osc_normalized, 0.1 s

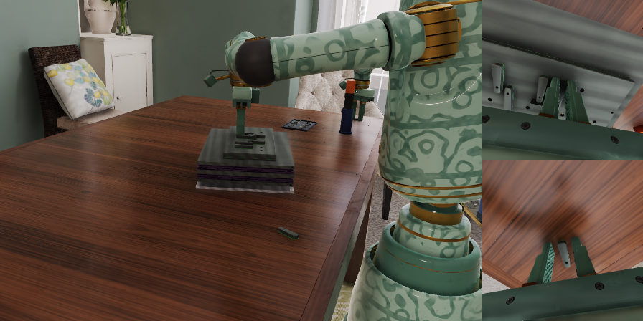R 299 -660 12, 0 1 -100, 86 -51 0, 28. L 511 93 97, 0 0 -100, 37 -93 0, 11. Base. Camera 99 1163 391, 34 -89 -31, -93 -37 4

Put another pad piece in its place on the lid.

[0.000, 0.000, 0.000, 0.000, 0.000, 0.000, 0.95, 0.000, 0.000, 0.000, 0.000, 0.000, 0.000, 0.81, 0.000, 0.000, 0.000]
